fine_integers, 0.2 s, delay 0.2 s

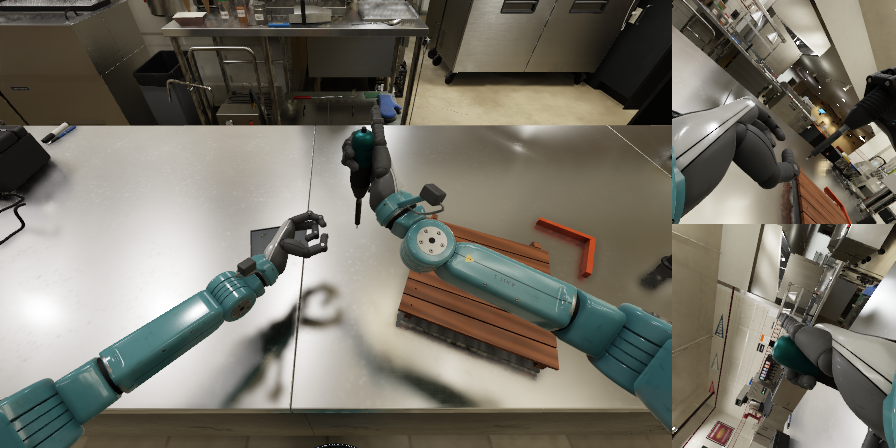R 554 6 346, 27 88 40, 96 -27 -4, 0, tips 66 97 78, 20 30 82, 5 25 66. L 530 13 149, 16 -99 4, -99 -16 -2, 8, tips 18 -31 106, 18 -64 108, 7 -43 74. Base. Head 0 48. Camera 151 0 591, 67 0 -74, 0 -100 0
55399,618,34553,-10801,-7621,-15819,0,6566,9658,7781,1970,2963,8211,457,2512,6647,52973,1327,14917,12865,-11185,13571,764,1753,-3076,10638,1792,-6367,10752,661,-4313,7407,0,0,0,-10,8386

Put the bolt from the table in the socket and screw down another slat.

58848,-6195,30805,-11756,-6757,-17515,0,6457,9599,7955,2074,2956,7014,549,2910,6012,55904,-1610,14729,13654,-13825,11112,823,1760,-3090,10564,1815,-6320,10815,660,-4318,7424,-1,-22,0,-13,8385
